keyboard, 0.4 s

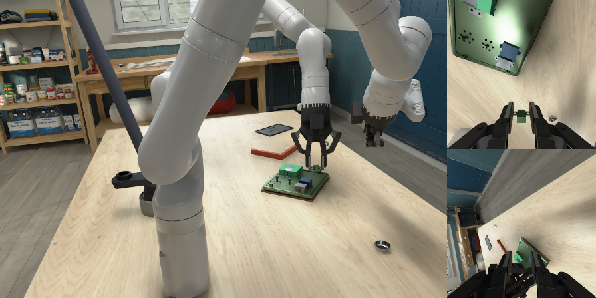R 330 293 836, 13 71 69, -13 71 -70, 30. L 220 382 908, -5 94 -34, 99 0 -16, 26. Camera 1265, -2 34 94, 100 7 0

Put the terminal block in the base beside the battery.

R> d1 f2 w3 L> d62 r41 w7 k13 e1 j2 x8
